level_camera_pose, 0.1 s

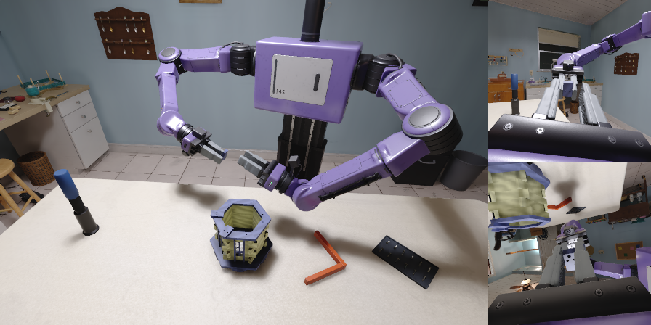R -72 406 638, 83 37 -41, 43 2 90, 20. L 7 387 602, -84 -34 43, 40 15 91, 33. Base. Camera 620, 1 56 83, 100 -1 0
R482601409583537459543502590020 L502597401416466543540515591033 B500500500

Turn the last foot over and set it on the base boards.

R484600409584534458544500590000 L498597403416467542544502590033
